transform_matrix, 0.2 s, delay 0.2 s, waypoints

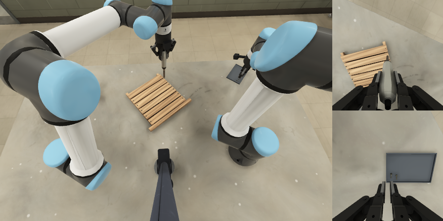R 511 -502 82, 2 2 -100, 77 -63 0, 10. L 539 -24 233, 0 -1 -100, 37 -93 1, 27. Camera -97 -3 844, 45 -2 -89, -5 -100 0
right matrix: 0.633 0.774 0.018 0.511 0.774 -0.633 0.016 -0.502 0.024 0.004 -1.000 0.082; gripper: 0.010
left matrix: 0.928 0.374 -0.001 0.539 0.374 -0.928 -0.006 -0.024 -0.004 0.006 -1.000 0.233; gripper: 0.027

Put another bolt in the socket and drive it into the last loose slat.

right matrix: 0.639 0.769 0.001 0.515 0.769 -0.639 0.001 -0.514 0.002 0.000 -1.000 0.056
left matrix: 0.928 0.373 -0.002 0.539 0.373 -0.928 -0.006 -0.024 -0.004 0.005 -1.000 0.234; gripper: 0.017
